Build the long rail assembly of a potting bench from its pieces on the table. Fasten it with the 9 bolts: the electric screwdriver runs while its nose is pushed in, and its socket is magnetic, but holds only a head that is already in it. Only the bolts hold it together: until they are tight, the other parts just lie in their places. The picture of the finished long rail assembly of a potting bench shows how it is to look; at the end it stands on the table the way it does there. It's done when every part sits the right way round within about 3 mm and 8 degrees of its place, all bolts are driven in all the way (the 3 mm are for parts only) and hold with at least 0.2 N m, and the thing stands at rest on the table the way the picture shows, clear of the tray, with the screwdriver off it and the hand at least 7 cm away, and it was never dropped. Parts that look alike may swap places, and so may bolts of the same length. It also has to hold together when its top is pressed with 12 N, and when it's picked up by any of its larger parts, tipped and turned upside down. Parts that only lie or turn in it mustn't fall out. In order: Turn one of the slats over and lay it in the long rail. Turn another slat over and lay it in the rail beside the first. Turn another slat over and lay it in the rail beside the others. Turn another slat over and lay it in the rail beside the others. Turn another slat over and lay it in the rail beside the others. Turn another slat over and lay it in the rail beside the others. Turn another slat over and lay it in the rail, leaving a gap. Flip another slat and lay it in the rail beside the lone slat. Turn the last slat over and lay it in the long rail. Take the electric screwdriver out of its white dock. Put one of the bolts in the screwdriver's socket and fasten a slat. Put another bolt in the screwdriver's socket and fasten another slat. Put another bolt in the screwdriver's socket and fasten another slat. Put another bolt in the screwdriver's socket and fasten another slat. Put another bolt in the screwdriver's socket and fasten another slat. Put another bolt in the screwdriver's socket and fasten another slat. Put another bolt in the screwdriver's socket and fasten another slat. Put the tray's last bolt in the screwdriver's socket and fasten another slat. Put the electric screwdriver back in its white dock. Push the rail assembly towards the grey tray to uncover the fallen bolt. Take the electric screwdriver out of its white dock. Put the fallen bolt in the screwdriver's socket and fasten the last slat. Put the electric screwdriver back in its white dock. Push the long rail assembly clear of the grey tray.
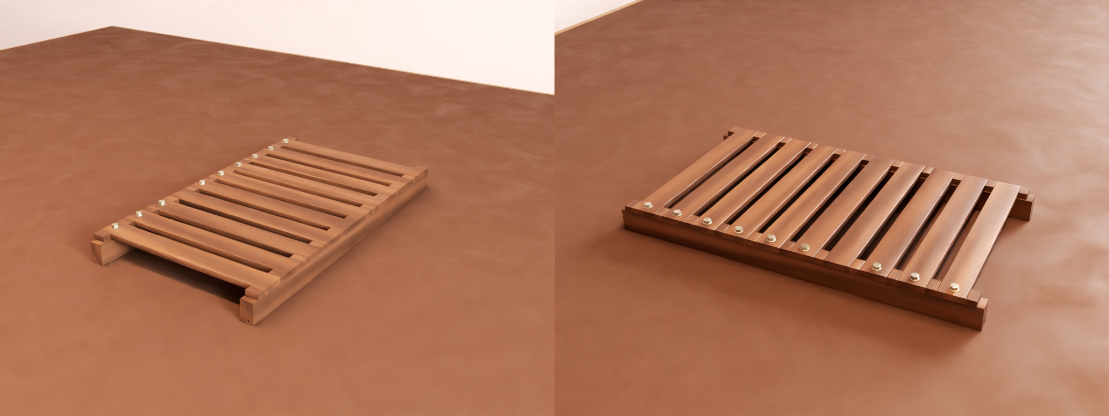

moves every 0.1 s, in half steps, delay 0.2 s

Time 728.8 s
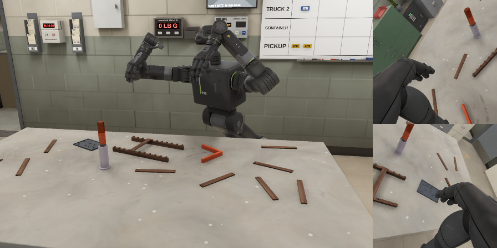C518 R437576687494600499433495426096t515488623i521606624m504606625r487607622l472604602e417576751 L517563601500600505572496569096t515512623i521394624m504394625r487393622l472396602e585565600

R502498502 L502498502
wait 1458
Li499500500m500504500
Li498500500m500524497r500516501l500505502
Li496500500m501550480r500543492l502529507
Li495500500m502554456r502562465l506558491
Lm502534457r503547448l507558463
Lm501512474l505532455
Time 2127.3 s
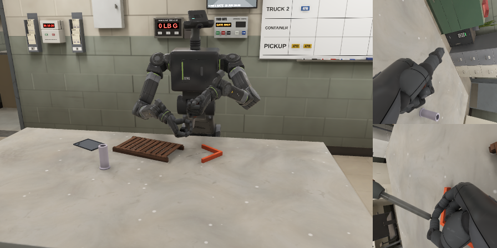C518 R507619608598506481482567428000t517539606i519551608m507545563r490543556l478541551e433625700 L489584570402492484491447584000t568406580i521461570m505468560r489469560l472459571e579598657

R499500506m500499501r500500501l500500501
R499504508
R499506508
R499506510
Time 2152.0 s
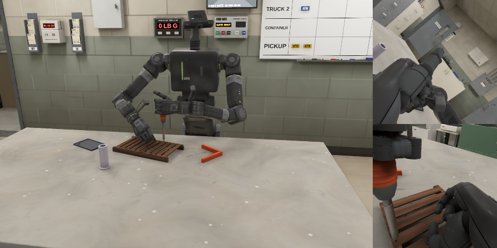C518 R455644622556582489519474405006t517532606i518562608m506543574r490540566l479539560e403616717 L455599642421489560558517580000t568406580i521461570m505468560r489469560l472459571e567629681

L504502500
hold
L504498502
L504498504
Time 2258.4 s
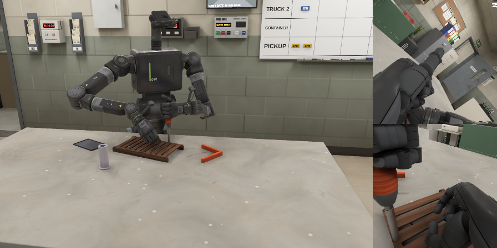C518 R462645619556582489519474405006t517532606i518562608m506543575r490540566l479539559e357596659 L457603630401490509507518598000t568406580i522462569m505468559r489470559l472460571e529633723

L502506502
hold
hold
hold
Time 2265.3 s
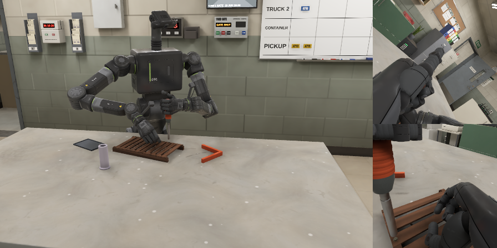C518 R462646619556582489519475405006t517531607i518562608m506543575r490540566l479539559e357597659 L457598630401489509507517598000t568406580i522462569m505468559r489470559l472460571e532631721

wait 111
L502494502
R502490502 L502480502
R500482504 L504464502
R485484508498496504500 L513466506
R464492516497494508500 L525478511500498500500e534486504
R436498527495490511500 L544482519500496500500
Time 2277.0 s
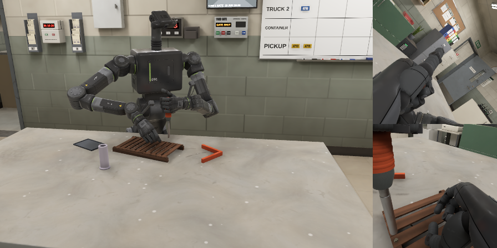C518 R462644619556582489519475405006t517531607i518562608m506543575r490540566l479539559e357596659 L457595630401489509507517598000t568406580i522462569m505468559r489470559l472460571e533630720

R415498536494488515500 L561476525498494500500
R401500539492486517500 L573476529498494498500
R399500538492484519500 L577476529500494498500
R399502538494484519500 L580476525500494500500
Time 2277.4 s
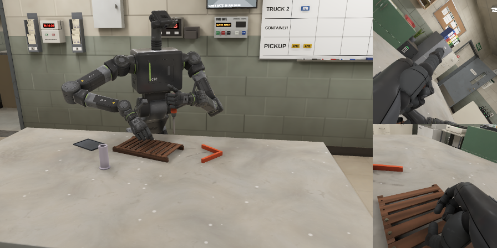C518 R449644623550586489527473408006t517531607i518562608m506543575r490540566l479539559e347588664 L466590633401489506504517598000t568406580i522462569m505468559r489470559l472460571e541628723

R401502539494484517500 L578474523500494500500e545486531
R401502539492484517500 L580474523500494500500
R403500539492486519500 L579472527498496500500
R403498539494486519500 L579474527498496500500
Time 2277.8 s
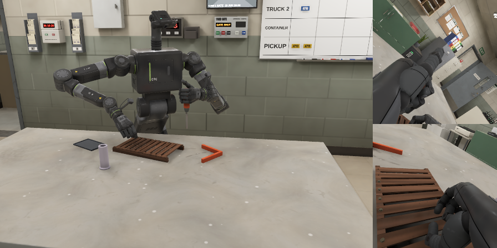C518 R426644630539591489540472413006t517531607i518562608m506543575r490540566l479539559e334574677 L482586638401489501499517599000t568406580i522462569m505468559r489470559l472460571e551626730

R401496537494484519500i500499500 L579474527500494498500
R399498536492484519500t501501500 L580476525500494498500
R397498538492486519500 L580476525500494500500
R399500536494486517500 L576478523498494500500
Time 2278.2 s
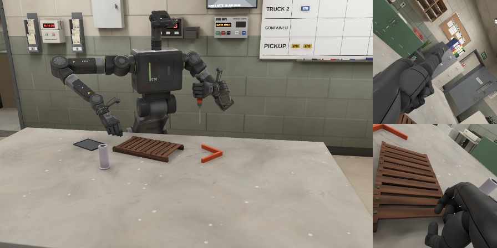C518 R405644637528595488553474419006t517532607i518562608m506543575r490540566l479539559e327558690 L498581643401489497495517598000t568406580i522462569m505468559r489470559l472460571e559623738

R403502533494486517500 L570478520498496500500e527484527
R420502529494488515500 L558482517500496500500
R445502522497492510500 L541488511
R471500511499496506500 L522494505
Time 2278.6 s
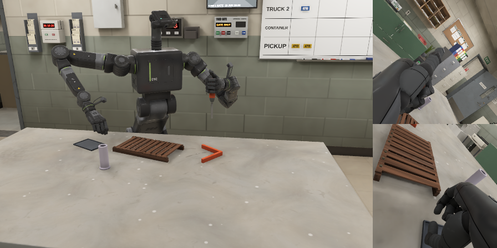C518 R382643644517597484564477427005t518532607i518562608m506543575r490540566l479539559e325547704 L514576647401489493491518598000t568406580i522462569m505468559r489470559l472460571e564620745

R490500503 L508498501
hold
hold
hold
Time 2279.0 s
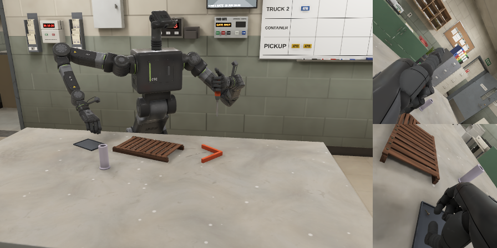C518 R374644646513598483568479430005t518532607i518562608m506543575r490540566l479539559e325544709 L519575649401489492490518598000t568406580i522462569m505468559r489470559l472460571e566619747

hold
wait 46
R505504495500498500500
R512514485500496500500
R521528472498494500500
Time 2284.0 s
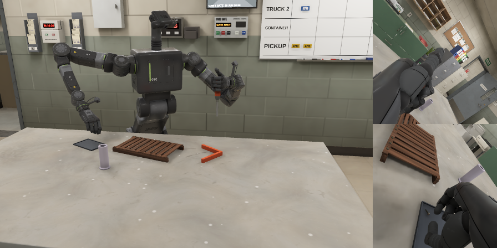C518 R374644646513598483568479430005t518532607i518562608m506543575r490540566l479539559e325544709 L519575649401489492490518598000t568406580i522462569m505468559r489470559l472460571e566619747

R529540459498492500500
R529542463500494500500
R516538480
R507524493500498502500
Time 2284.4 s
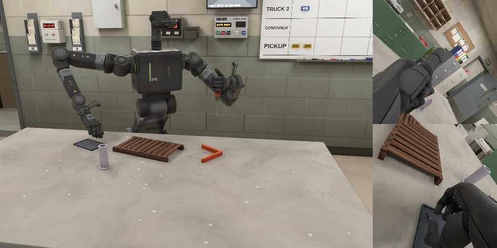C518 R378649641514598483571478433005t518532607i518562608m506543575r490540566l479539559e325551701 L519575649401489492490518598000t568406580i522462569m505468559r489470559l472460571e566619747

R502508500
R502500502
hold
hold
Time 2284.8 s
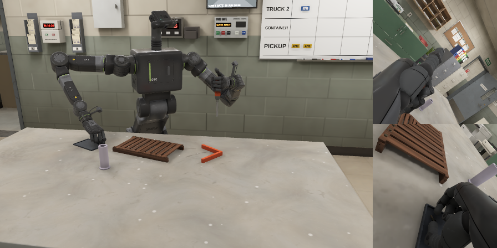C518 R380655638513598484572479434005t518532607i518562608m506543575r490540566l479539559e325556696 L519575649401489492490518598000t568406580i522462569m505468559r489470559l472460571e566619747

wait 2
R502500500
hold
R500502500
hold
